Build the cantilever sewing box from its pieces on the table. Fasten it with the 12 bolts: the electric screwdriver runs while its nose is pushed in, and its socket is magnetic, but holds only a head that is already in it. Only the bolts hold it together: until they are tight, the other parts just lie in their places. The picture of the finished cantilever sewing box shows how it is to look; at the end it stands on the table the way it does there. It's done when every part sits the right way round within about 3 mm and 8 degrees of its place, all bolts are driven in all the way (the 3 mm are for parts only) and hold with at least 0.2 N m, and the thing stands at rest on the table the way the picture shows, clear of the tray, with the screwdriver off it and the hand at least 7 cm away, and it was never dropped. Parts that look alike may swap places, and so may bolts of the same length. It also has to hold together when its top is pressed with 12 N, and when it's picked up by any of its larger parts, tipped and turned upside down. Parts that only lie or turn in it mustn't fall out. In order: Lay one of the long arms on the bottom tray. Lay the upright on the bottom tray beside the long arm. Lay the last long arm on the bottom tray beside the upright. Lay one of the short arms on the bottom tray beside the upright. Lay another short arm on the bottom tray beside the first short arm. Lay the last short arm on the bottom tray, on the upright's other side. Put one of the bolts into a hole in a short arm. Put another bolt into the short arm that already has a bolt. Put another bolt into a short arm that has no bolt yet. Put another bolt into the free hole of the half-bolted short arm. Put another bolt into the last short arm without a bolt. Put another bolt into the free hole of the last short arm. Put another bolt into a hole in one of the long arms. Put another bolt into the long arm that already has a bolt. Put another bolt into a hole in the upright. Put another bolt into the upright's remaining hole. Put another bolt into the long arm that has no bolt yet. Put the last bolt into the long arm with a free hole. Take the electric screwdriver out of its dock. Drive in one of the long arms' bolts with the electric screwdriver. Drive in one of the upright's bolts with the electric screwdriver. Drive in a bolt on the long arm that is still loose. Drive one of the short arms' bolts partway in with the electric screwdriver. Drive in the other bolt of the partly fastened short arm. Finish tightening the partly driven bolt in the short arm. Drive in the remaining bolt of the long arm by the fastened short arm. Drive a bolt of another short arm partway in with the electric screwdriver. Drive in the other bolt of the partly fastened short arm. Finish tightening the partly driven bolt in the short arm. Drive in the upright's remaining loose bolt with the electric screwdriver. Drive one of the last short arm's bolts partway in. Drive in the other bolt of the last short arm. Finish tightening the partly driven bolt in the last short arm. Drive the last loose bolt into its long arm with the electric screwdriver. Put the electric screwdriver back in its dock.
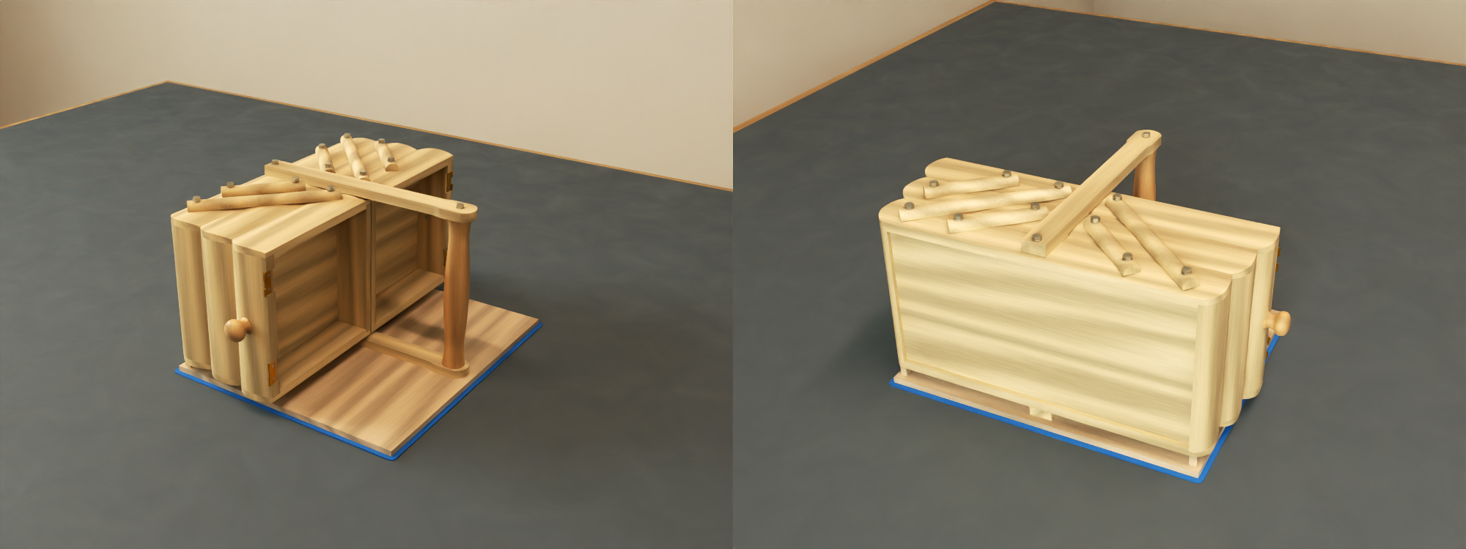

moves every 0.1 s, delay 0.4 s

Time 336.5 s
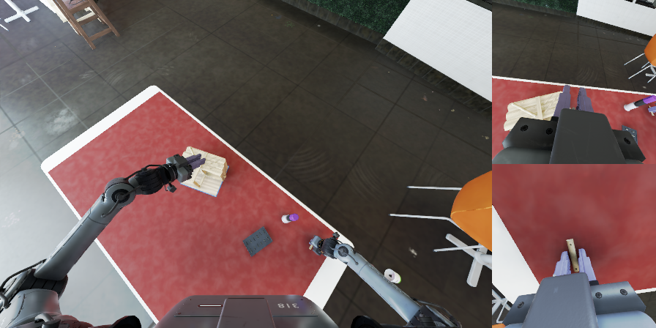C568 R597761232499600501425498566020e616628192 L453657320559552561572500431017e372618213 E500569

hold
R500500500500500500497
R500500500500500500497
R500500500500500500497
R500500500500500500497
R500500500500500500497
R500500500500500500497
R500500500500500500497
R500500500500500500497
R500500500500500500497
R500500500500500500497
R500500500500500500497
R500500500500500500497
R500500500500500500497
R500500500500500500497
R500500500500500500497
R500500500500500500497
R500500500500500500497
R500500500500500500497
R500500500500500500497
R500500500500500500497
R500500500500500500497
R500500500500500500497
R500500500500500500497
R500500500500500500497
R500500500500500500497
R500500500500500500497
R500498500500500500497
R500492500500501501497
R499483502501504502497
R496473509503509503500
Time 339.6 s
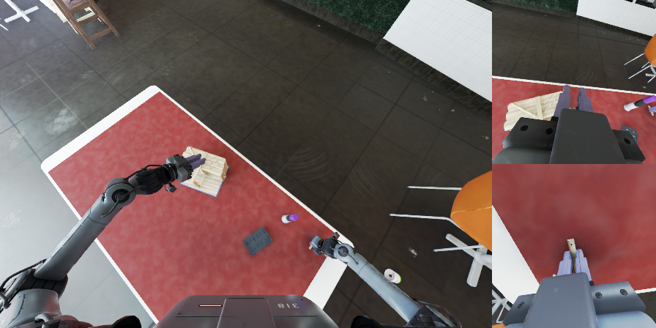C568 R597761232499600501425498566011e616628192 L453657320559552561572500431017e372618213 E500569

R491466516505513506500
R485463525506517509500
R481463531507519510500
R481463532507520511500
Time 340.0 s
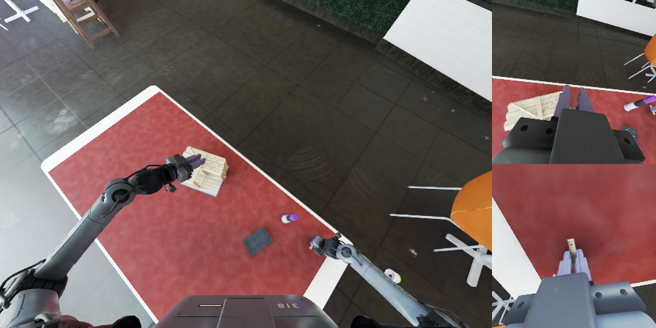C568 R597755233497600503428496569011e618625191 L453657320559552561572500431017e372618213 E500569

R482463532506520512500
R481464534505519513500
R479464537505519513500e498500494
R479464535504518513500
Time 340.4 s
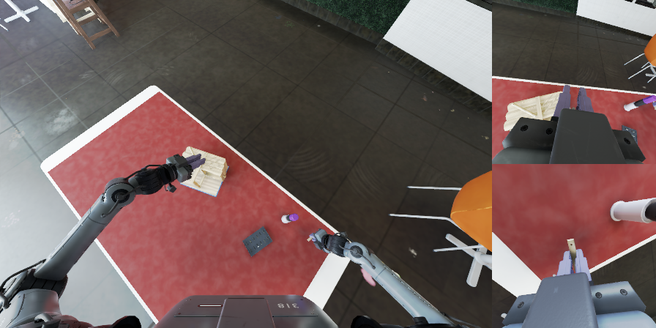C568 R590739244487598514450481584011e624618186 L453657320559552561572500431017e372618213 E500569

R479464534504517514500
R478462536504517514500
R477462537503516514500
R479462537502515515500
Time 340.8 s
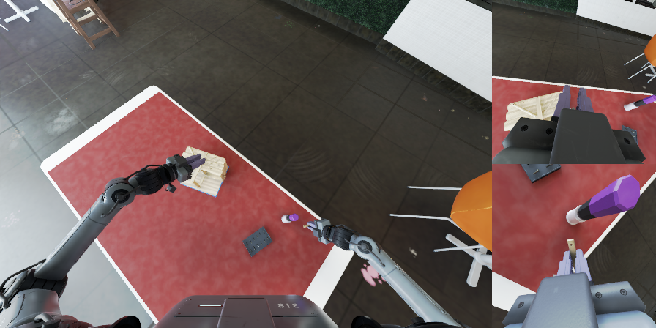C568 R581723258474593527481468593011e625615184 L453657320559552561572500431017e372618213 E500569

R481461538502514515500
R482460537501513515500
R481460537501513515500
R480461537500512515500
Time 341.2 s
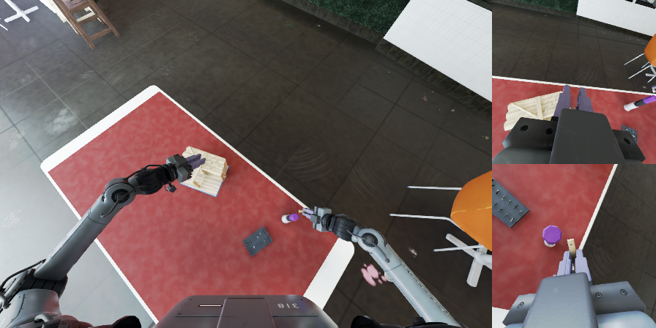C568 R571707274464585539512463592011e623617183 L453657320559552561572500431017e372618213 E500569

R479462536500512515500
R479463536499511516500
R478464534499510516500
R479464534499509515500
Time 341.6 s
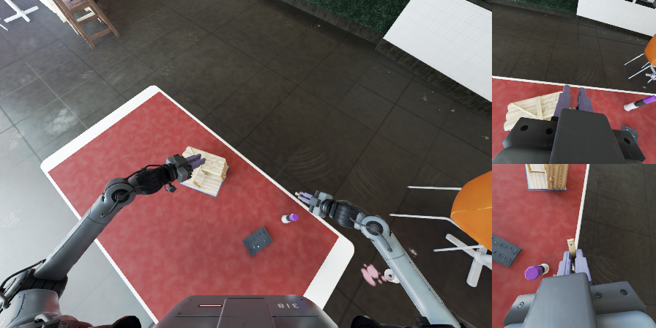C568 R562690290454575548539468586011e621622188 L453657320559552561572500431017e372618213 E500569

R481465534498508515500
R484467533498507514500
R486471529499506512500e486511523
R490479520499505509497
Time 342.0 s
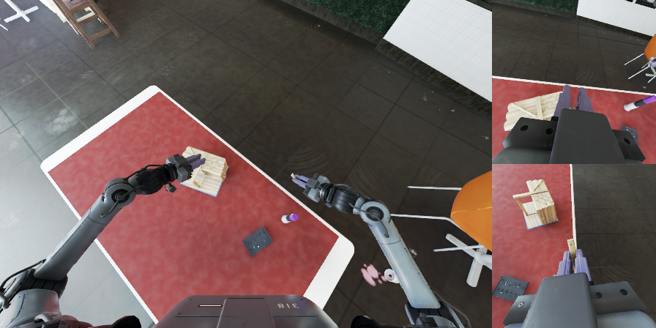C568 R552673305447564555559481579011e617628197 L453657320559552561572500431017e372618213 E500569

R494487512499503506497
R498494505500501503497
R499498502500500501497
R500501500500500500497
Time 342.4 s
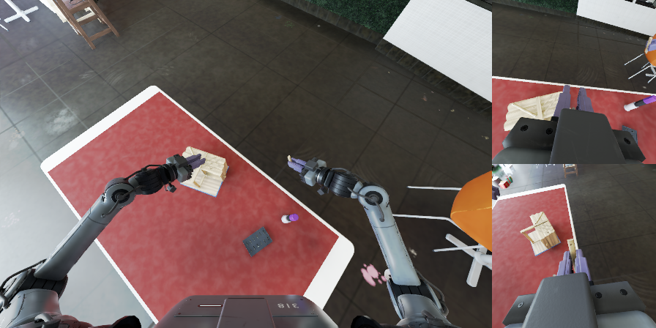C568 R545660318441554559569495573011e611634208 L453657320559552561572500431017e372618213 E500569

R501501500500500499497
R500500499500500499497
R500500500500500500497
R500500500500500500497
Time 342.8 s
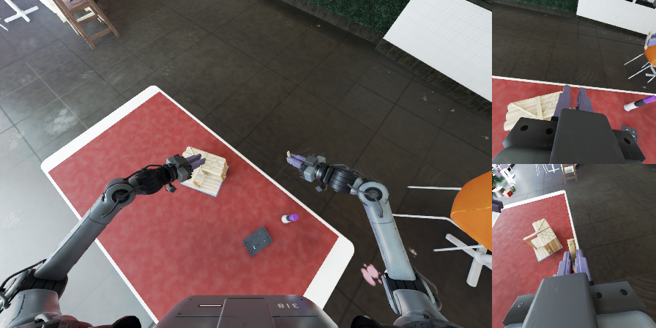C568 R544658320440552560570499571011e610635211 L453658320559552561572500431017e372618213 E500569

R500500500500500500497
R500500500500500500497
R500500500500500500497
R500500500500500500497
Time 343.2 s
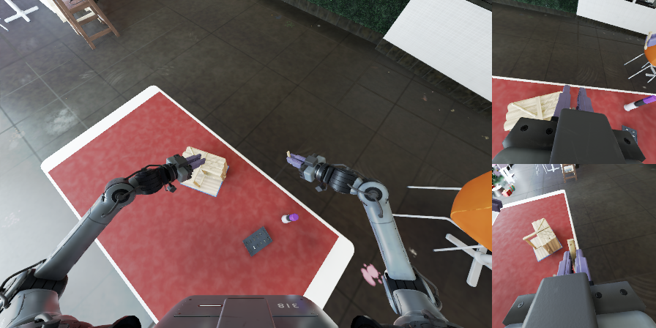C568 R544658320440553560570499571011e610635211 L453657320559552561572500431017e372618213 E500569

R500500500500500500497 B501501503
R500500500500500500497 B505504512
R500500500500500500497 B512508525
R499500501500500500497 B518513539
R499499502500500500497 B523517552
R499500501500500500497 B527520561
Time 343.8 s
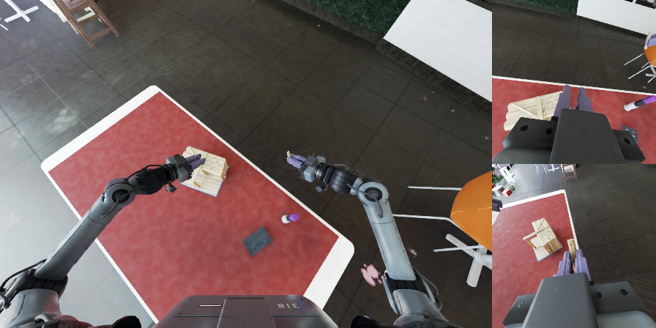C568 R543658320440553560570498572011e610635211 L453658320559552561572500431017e372618213 E500569

R499500500500500500497 B531522568
R499500500500500500497 B532524572
R499500500500500500497 B532525573
R500500499500500500497 B531524570
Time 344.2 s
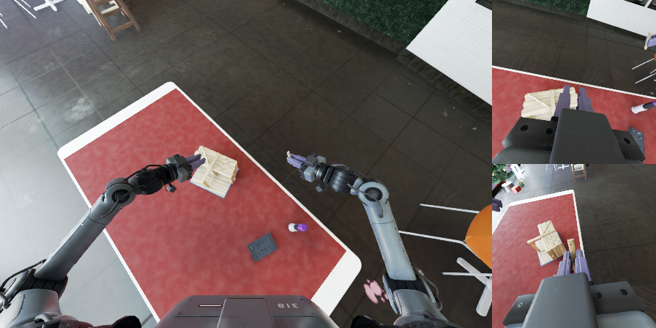C569 R543660319440553560570498572011e609637210 L452659318559552561572500431017e371620211 E500569

R500500500500500500497 B529522565
R501500500500500500497 B525519558
R500500499500500500497 B521515548
R501500498500500500497 B516511536
